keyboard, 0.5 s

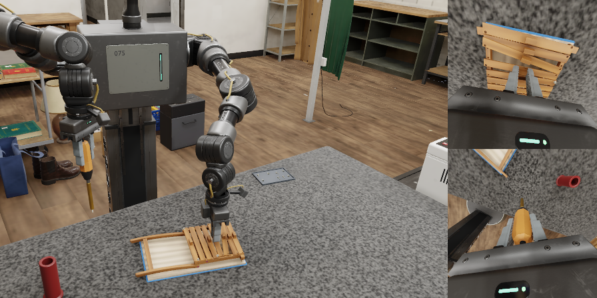R -343 527 977, 0 100 0, -33 0 -94, 31. L 14 782 998, 0 100 0, 25 1 -97, 17. Base. Camera 829, 2 44 90, 100 -5 0

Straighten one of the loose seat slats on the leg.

R> x31 L> a1 f1 s3 q2 x17
